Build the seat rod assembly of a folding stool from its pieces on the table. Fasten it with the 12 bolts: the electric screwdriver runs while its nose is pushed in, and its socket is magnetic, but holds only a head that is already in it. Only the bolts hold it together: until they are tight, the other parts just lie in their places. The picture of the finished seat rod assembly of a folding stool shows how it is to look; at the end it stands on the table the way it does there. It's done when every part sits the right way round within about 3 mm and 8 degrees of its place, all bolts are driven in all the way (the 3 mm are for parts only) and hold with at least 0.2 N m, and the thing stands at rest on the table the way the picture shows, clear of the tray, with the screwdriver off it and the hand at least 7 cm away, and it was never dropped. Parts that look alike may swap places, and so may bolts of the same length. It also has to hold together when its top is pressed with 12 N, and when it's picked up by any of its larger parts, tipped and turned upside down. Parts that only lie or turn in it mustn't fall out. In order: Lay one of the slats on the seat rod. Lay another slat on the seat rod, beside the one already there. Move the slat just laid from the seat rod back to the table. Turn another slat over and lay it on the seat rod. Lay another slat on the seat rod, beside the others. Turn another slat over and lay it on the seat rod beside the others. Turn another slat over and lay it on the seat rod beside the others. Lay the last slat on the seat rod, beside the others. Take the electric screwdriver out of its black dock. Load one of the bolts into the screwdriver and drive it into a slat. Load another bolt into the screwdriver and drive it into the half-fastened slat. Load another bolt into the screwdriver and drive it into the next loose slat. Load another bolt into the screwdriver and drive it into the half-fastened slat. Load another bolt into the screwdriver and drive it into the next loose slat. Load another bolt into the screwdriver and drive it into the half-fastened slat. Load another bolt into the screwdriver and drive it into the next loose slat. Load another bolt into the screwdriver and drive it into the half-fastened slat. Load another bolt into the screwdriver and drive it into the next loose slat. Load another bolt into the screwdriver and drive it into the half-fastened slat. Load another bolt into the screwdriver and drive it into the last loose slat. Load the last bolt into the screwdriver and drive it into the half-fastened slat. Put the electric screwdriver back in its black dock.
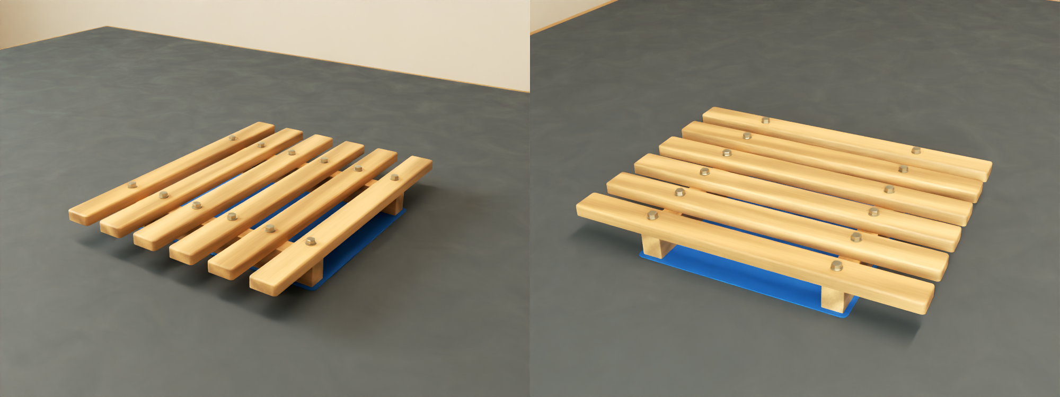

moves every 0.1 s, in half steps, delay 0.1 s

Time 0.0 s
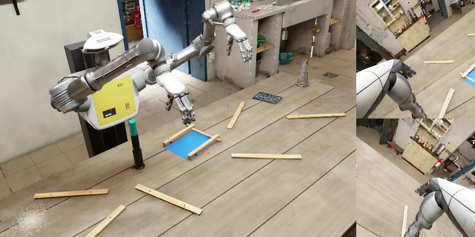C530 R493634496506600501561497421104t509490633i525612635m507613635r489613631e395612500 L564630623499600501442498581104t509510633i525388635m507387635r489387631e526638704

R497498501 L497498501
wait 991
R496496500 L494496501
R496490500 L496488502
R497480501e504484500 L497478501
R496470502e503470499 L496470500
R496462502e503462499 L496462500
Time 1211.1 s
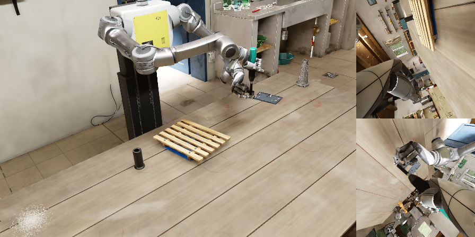C530 R590636589592536484496547588000t525581621i525580597m506548580r488546577e457609574 L576670594563528427576498565000t519455622i520443623m507451567r489454560e567663734

R491496503 Lt499489494
Lt499489494
R491496499 Lt499489494
R492496497 Lt499489494
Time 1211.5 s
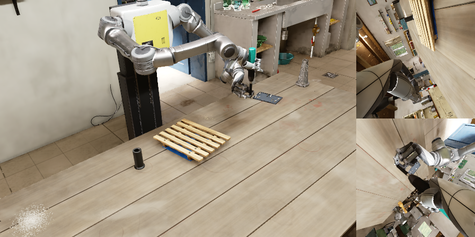C530 R589636589592536484497548588000t525581621i525580597m506548579r488546577e456609573 L576670594563528427576498565000t519455622i520443623m507451567r489454560e567662734

R495496497 Lt499489494
R498496496 Lt499489494
R500496500501500503500 Lt499489494
R501496503 Lt499489494
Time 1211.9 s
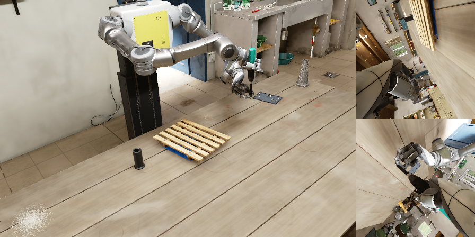C530 R589636589592535484497548588000t525581621i525580597m506548580r488546577e456609573 L576670594563528427576498565000t519455622i520443623m507451567r489454560e567662734

R500496504 Lt499489494
R497496505 Lt499489494
Lt499489494
R492496505502498501500 Lt499489494
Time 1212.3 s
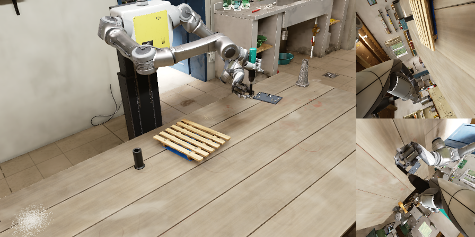C530 R590636589592536484497548588000t525581621i525580597m506548580r488546577e456609574 L576670594563528427576498565000t519455622i520443623m507451567r489454560e567662734

R491496503502494501500 Lt499489494
R494496501500492500500 Lt499489494
R497496501502490501500 Lt499489494
R501496503501488503500 Lt499489494
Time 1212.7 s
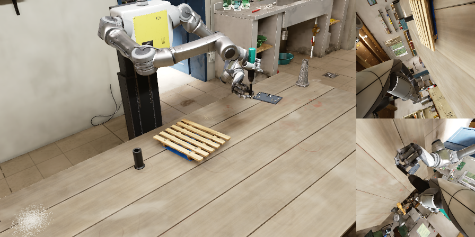C530 R589636590593536487493548588000t525581621i525580597m506548580r488546577e456610574 L576670594563528427576498565000t519455622i520443623m507451567r489454560e567663734

R501496506501486503500 Lt499489494
R498496506 Lt499489494
R494496501501506503500 Lt500493498i502509495
R490496494499520502500e488488490 Lt500493498
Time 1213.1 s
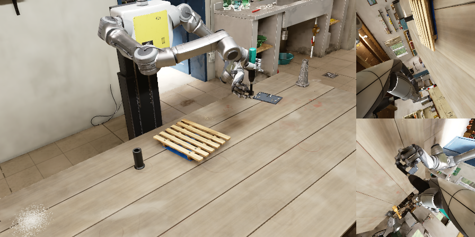C530 R590636591593536495486548587000t525581621i525580597m506548579r488546577e459610575 L576670594563528427576498565000t519453620i519443623m507451567r489454560e567663734

R488496492500526500500 Lt500493498
R487496494502526501500 Lt500493497
R489498495501526503500 Lt500496499i500505498m500500501
R491496496501518503500r500500496 Lt500498499i500504498m500501503r500501502
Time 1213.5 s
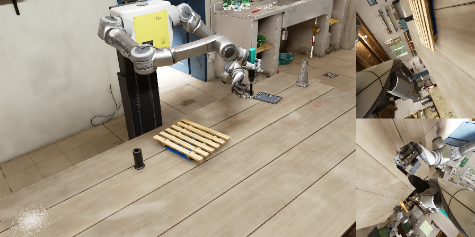C530 R589636588591536480500548588000t525581621i525580597m506548579r488546577e455608573 L576670594563528427576498565000t519453621i520444623m507451567r489454560e567662734

R494498501502500501500e503492499 Lm500501504r500501503
R497498505502490501500 Lt500497499m500501504r500501503
R498496503 Lt500496499i501505498m500500502
Lt500495498i501506497
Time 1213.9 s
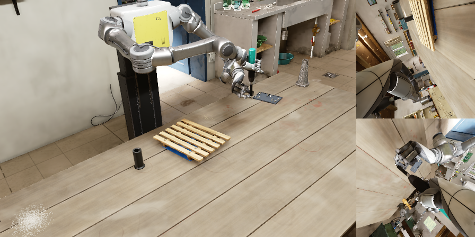C530 R588637588590536476505548588000t525581621i525580597m506548579r488546577e454607572 L576670594563528427576498565000t519454621i520443623m507452570r489454563e567663734

Lt500494498i501507496m500500499r500500499
Lt500493498i501508496m500499498
Lt501493497r500499498
Lt501493497i502508496m500499498
